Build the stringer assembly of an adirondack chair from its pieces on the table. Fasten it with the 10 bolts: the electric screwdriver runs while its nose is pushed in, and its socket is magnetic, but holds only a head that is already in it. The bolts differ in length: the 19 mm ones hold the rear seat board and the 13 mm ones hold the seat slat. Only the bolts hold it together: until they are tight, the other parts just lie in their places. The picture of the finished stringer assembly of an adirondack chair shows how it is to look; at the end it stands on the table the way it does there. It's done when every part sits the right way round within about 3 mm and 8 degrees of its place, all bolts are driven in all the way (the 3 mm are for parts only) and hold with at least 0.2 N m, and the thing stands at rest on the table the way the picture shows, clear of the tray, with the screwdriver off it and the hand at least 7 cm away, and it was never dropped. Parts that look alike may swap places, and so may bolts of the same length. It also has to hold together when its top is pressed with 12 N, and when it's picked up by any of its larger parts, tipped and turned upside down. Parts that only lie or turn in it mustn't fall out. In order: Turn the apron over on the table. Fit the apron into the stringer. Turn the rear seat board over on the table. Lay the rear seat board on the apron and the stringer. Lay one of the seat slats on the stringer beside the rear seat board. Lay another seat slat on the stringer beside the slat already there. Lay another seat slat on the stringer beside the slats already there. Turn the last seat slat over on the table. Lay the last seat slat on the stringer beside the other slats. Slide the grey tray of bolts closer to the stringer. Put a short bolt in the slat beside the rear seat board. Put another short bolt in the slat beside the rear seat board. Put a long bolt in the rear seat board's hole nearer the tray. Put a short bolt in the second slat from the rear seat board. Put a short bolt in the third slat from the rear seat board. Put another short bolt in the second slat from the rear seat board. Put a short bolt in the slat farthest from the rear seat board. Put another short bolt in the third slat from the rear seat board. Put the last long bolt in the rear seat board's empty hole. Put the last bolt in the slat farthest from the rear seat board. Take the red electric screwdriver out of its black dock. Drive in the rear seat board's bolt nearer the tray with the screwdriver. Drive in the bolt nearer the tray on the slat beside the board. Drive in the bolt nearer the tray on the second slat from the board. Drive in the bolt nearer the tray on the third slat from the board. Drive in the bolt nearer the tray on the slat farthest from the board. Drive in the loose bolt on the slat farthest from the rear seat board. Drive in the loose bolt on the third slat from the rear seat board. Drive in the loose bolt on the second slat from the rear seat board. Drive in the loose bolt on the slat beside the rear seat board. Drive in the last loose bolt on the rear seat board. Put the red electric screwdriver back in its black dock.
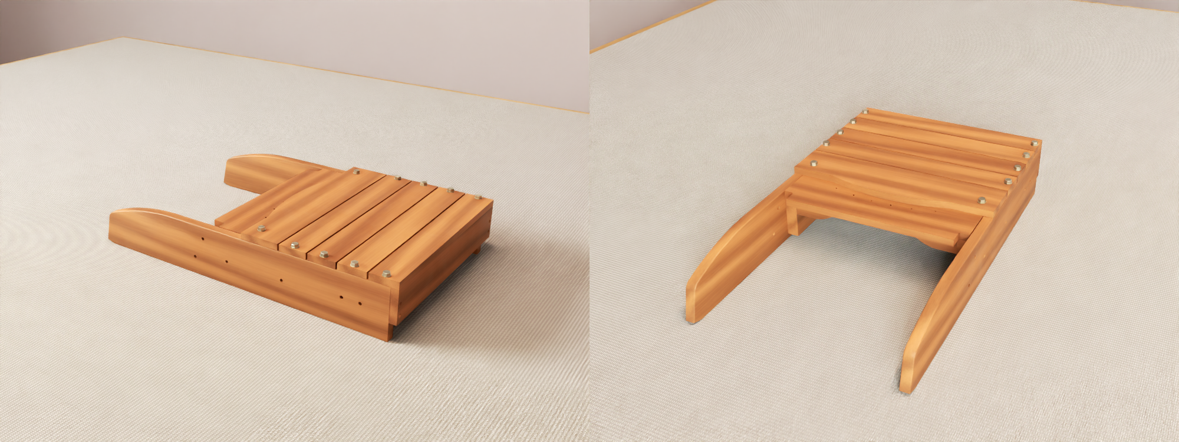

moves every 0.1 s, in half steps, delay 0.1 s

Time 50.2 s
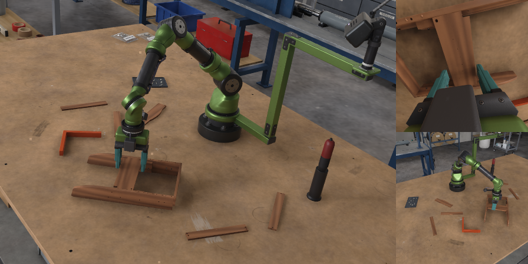C530 R469717560500600500400500506068e490624626

R500502502500500500460
R500500500500500500460
hold
R500500500500500500460
R500500500500500500490
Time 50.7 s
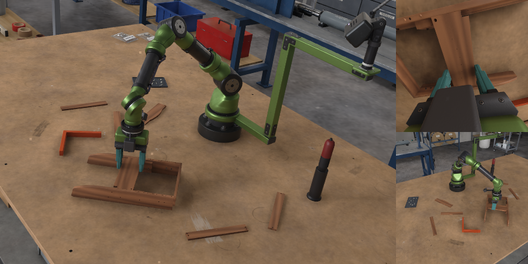C530 R469718560500600500400500506058e489624626

R500500500500500500490
R500500500500500500490
hold
hold
hold
hold
hold
hold
hold
hold
hold
hold
hold
hold
hold
hold
hold
hold
hold
R500498502
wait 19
R498500500
R498500502
R498502502498500500500
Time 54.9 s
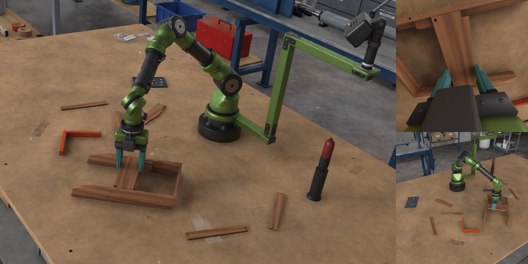C530 R468718561500600500400500506058e489624626

hold
hold
hold
R500504502
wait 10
R500504502500500500514
R500504502500500500510
hold
hold
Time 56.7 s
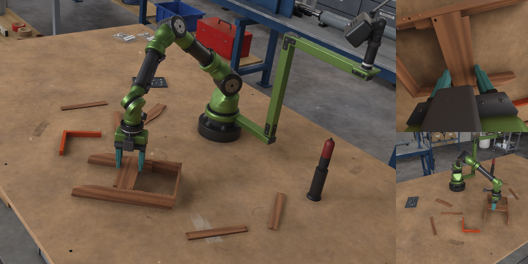C530 R468718561500600500400500507065e489624627

hold
hold
R502492500
R504470503
R505450507e513480518
R505442509
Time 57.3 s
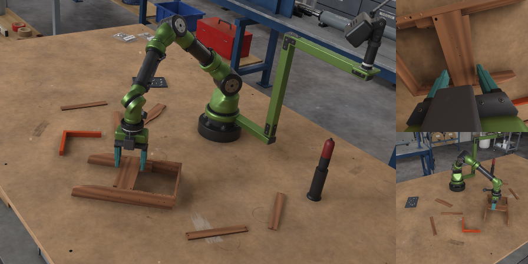C530 R469712562500600499400500506068e491622629

R503448509502500500500
R502470502
hold
R500500500
hold
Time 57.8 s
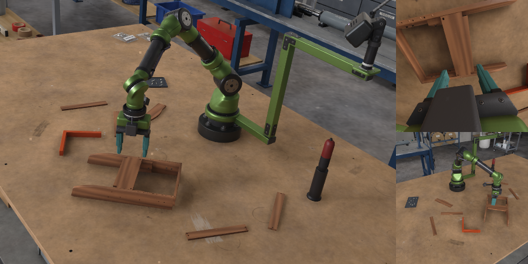C530 R469705563500600500400500506068e493619630

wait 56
R499498504500500500491
R498492524500502500500
R498486550500506500500
R498492575502508500500
R498502591502510500500
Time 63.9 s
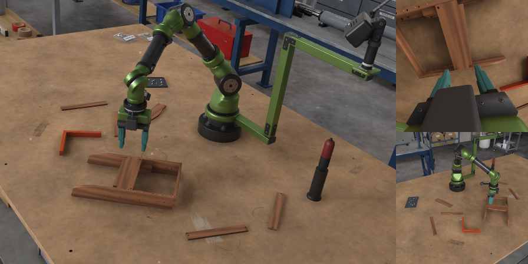C530 R469704575500600501401500511059e497614637

R498510599502510500500
R500512603502510498500
R499512605502510498500e534476552
R497512605502510500500
R498512603502512500500
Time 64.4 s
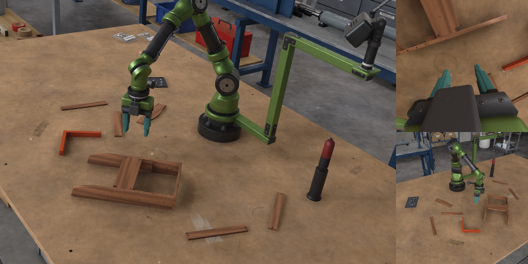C530 R468707601500600502402500520059e507606652

R498512601502512498500e550476514
R496512603504510499500e551478496
R496510603504510499500e546482493
R498512601502510498500e535488495
R500516599502510500500
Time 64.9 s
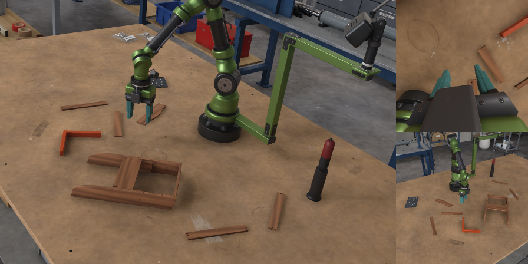C530 R468710631501600503405500530059e519601653

R504518600502510500500e518494503
R507520598502510500500
R504524578502508500500e495502505
R501528555502506498500
R500518528
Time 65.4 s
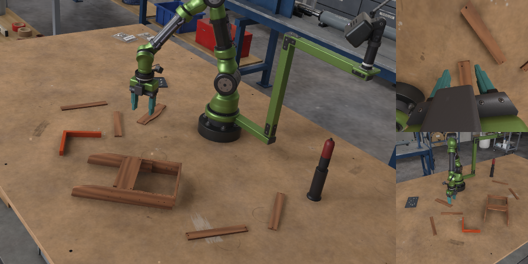C530 R469717652502600504407500537059e519601655

R500506510502502500500
hold
hold
hold
hold
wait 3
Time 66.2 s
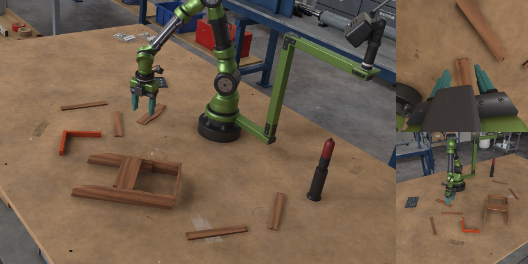C530 R469717652502600505407500538059e519601655

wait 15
R498512500
R496534499
R498548500500502500500
R500548500
R502536498
R502518498
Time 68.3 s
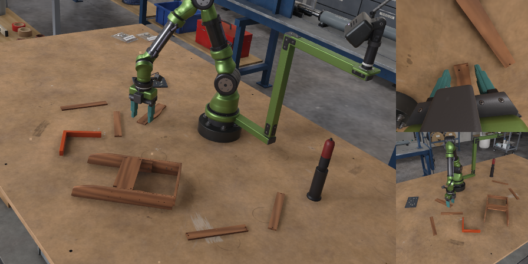C530 R468727652502600505408500539059e509605656

R500508500
R500504500
R500504500
R500506500
hold
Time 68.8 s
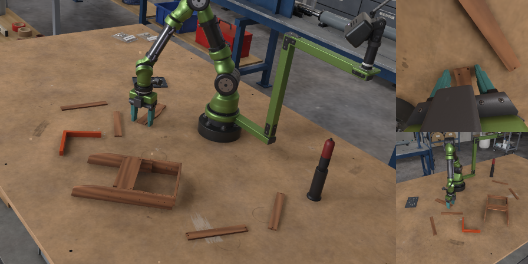C530 R469729652502600505408500539059e508606656

R500506500500500500492
hold
hold
hold
R500506500500500500492
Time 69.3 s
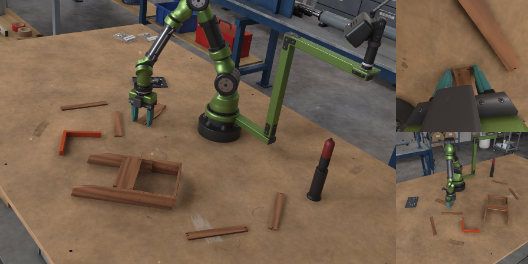C530 R468729652502600504408500538052e508606656

hold
R502506500502500500492
hold
R500506500500500500492
hold
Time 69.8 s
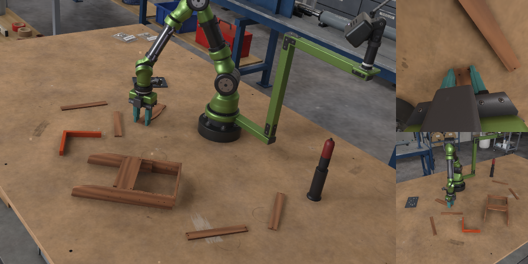C530 R468729652502600504408500538037e508606656

hold
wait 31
R500498500502502500500
R498472502502506500500
R497452506500512500500
R496460512500524500500
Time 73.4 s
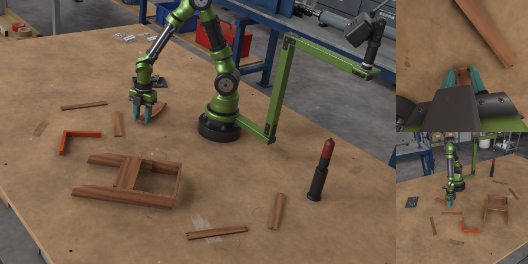C530 R468723652502600505410500543036e513603656

R497478516500534500500
R497488516500536500500
R497494518500538500500
R499496518500538500500
R499498518500538500500
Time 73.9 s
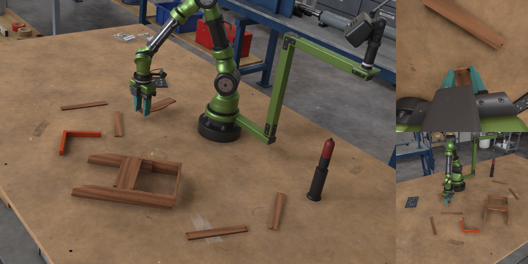C530 R468720657503600504432500573036e515603656

R497498518500538500500
R497498520500536500500
R497496520500536502500
R497496518500538502500
R499494518497538504500
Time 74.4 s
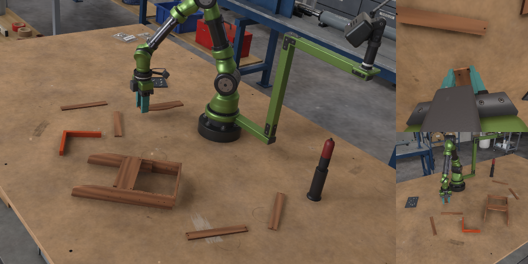C530 R467719662503600502462500592036e515603657

R501492518497536506500
R501492518499536506500
R499490518499536506500
R499490518499536508500
R499490518500536510500
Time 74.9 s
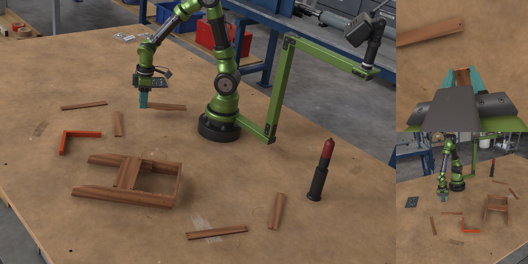C530 R467717667497600500492500600036e519601657

R499488516500536510500
R497486518500536510500
R497488518500536510500
R499488518502536511500
R499486518504536513500
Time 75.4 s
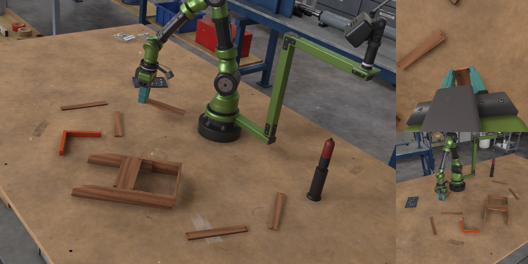C530 R466713672488599503526500597036e524600656

R499486518506534513500
R497484518506534513500
R497480520506534513500
R499480518508534513500
R501478518510534514500
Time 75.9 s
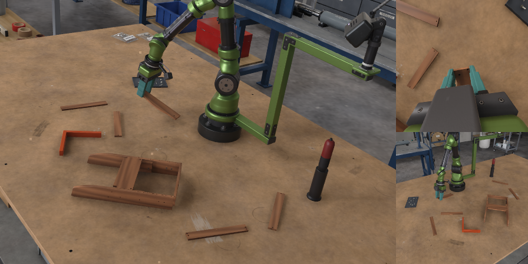C530 R466708677477596517558500581036e531598654

R501480518510534514500
R501480520512534512500
R499478520514534512500
R501478520514534512500
R501478518516532513500
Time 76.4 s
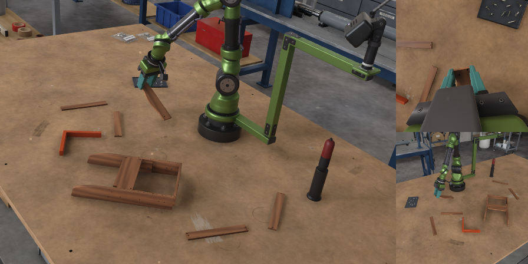C530 R466703682474590534578500562036e537597652

R501478516516532513500
R501476516517532511500
R501476516519534509500
R501478518519534507500
R501480518519532507500
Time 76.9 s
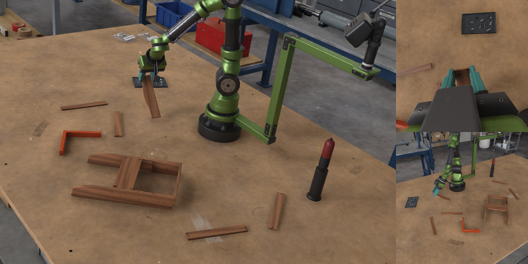C530 R467696687481579558595500533036e535598651

R503482519519532507500
R503482517521532505500
R503482519522530503500
R503482521522530501500
R505484521520530501500
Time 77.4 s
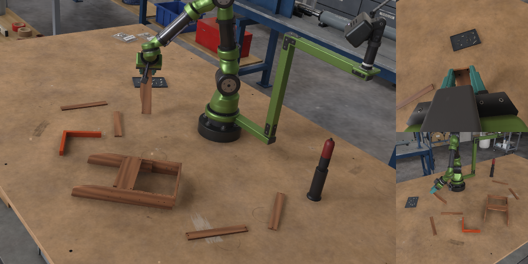C530 R467692692495567574600500506036e526599650

R507484521520530499500
R506484523523530498500
R507486521523530498500
R507486521523530498500
R509486522523530496500
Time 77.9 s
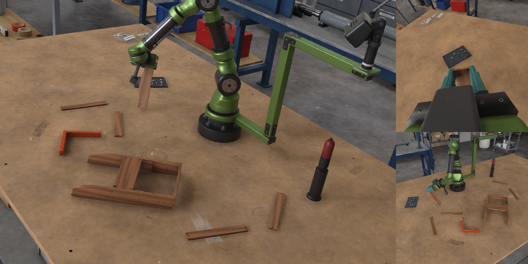C530 R469687699522549585597500475036e513603648

R509486522524528492500
R508488524526526490500
R510490528528524488500
R511494530529520486500
R513496530531514485500e448538498
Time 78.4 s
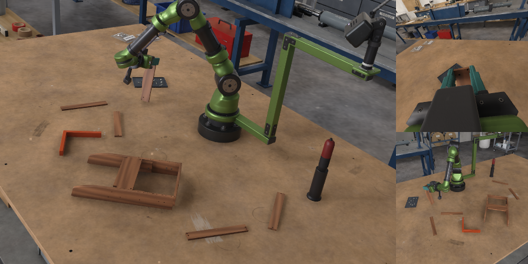C530 R472684706545523586589500454036e498612646

R515496533533510485500
R517500535533504483500
R517502533531502481500
R515500531531500483500
R512504526529498484500
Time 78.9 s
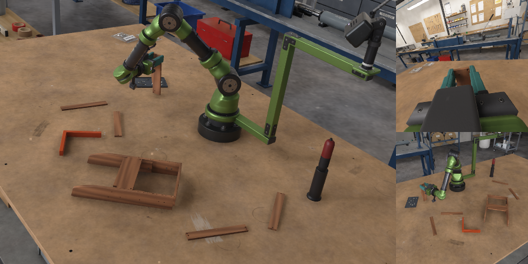C530 R477684715549489587587500451036e485624644

R508516513518500489500
R497524495507500495500
R477526464493500503500
R465526440482500509500
R469526440471500516500
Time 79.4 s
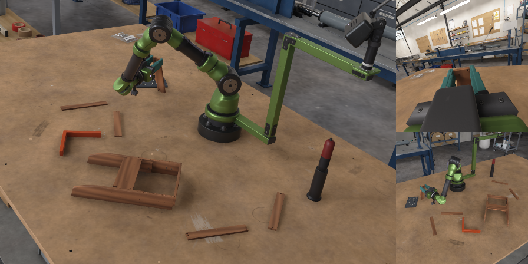C530 R473690709549487586587500451037e480630640

R475522451467500519500
R478520460464500521500
R479520466467500519500
R481522469467500519500e526468526
R481524467466500521500
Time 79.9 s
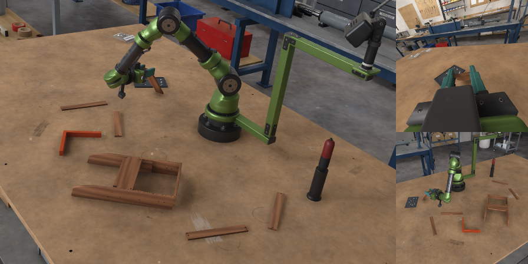C530 R467696697547526584587500451037e487621644

R483524469464500521500
R482524471465500519500
R484528473465500519500
R484530475465500519500
R484530475467500519500
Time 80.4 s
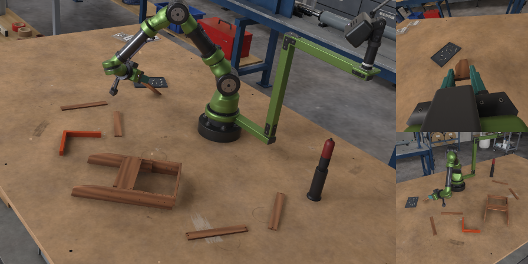C530 R462702690541556572587500451037e494615650

R484530473466500521500
R485534477464500521500
R487536482465500519500
R490536484467500519500
R492536485467500519500
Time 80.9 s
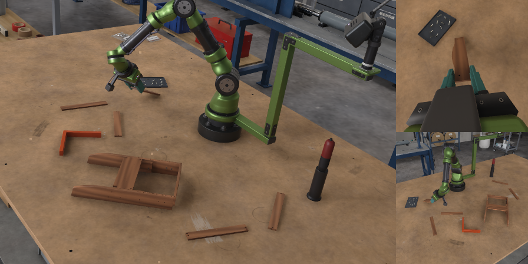C530 R459712684527583548587501451037e499611656

R494536487467500519500
R498532489469500517500
R499520496
R500506498493500503500
hold
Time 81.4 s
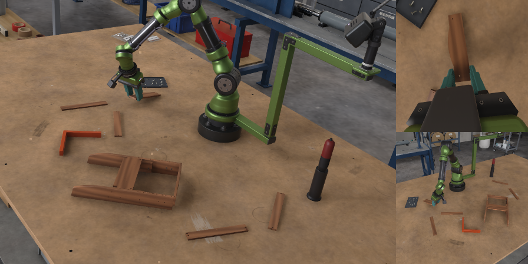C530 R458718682518592533587500451036e502610661

R500500500
hold
R498508500495500503500e497500493
R497526495482500509500e498500498
R495538493473500516500e501502508
R497538493473500516500
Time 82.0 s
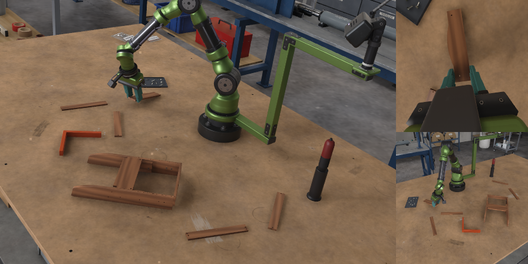C530 R457723681512597523587500451037e502610661

R499530494480500511500e496504512
R501520496
R500512498496500501500
R500508500e493504493
R500506500
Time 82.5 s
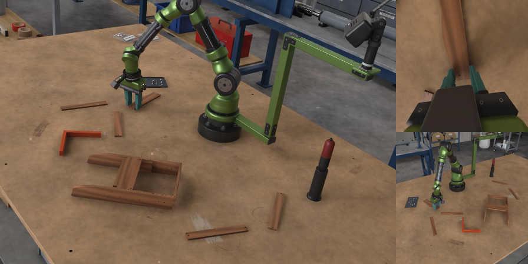C530 R457728680508599514587500451036e501611662

R498506500
R498508498500500500521
hold
R498508498500500500500
hold
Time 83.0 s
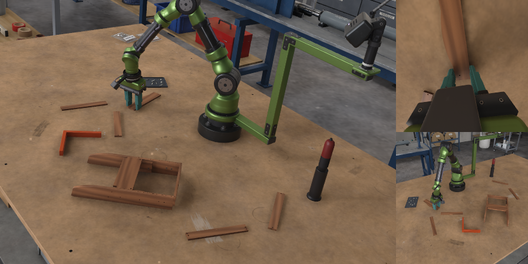C530 R457728680507599514587501451043e500611661

hold
R500504500
hold
hold
hold
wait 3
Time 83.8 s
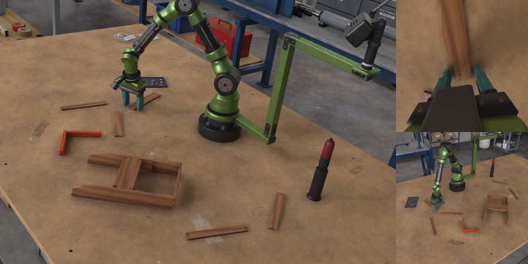C530 R456728680507599514587500451057e500611661

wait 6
R504502501500500500500e499500494
R505500505493500505500
R509498509485500508500e516492513
R507496517482500509500
R508494524484500510500e517494521
R515496535491500507500
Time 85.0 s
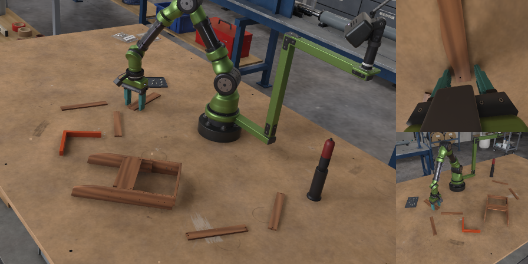C530 R458728683502600503587500451057e503610665

R521498544e507498509
R523500546
R518500539e497502504
R510502524
Re493502493
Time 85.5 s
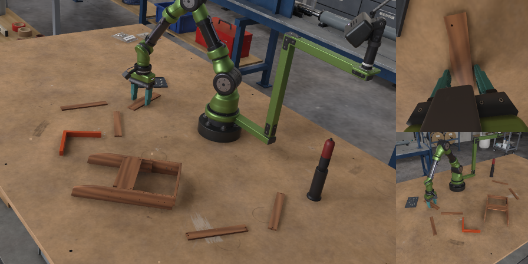C530 R463728694500600500587501451057e504610667

hold
hold
R500502500e493502491
R500504500500500500460
R502502500500500500460
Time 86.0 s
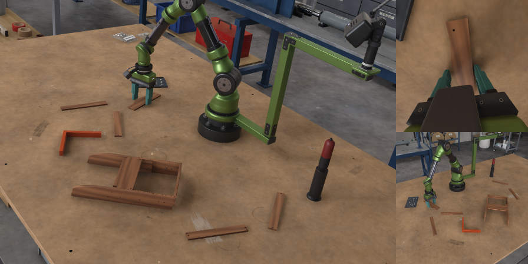C530 R463728694500600501587500451057e503610665

R502500500500500500460
hold
R500500500500500500460
R498500500500500500490
R500500500500500500490
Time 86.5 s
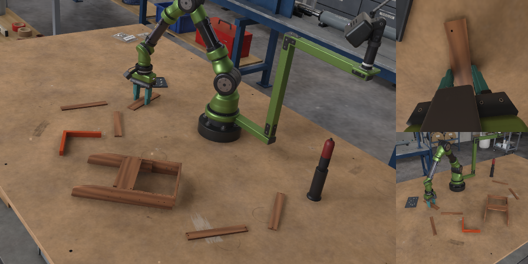C530 R463728694500600500587500451044e503610665

R500500500500500500490
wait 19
R500478500500498500500e508492485
R500442498
R495424479500496500500
R489426454500494498500
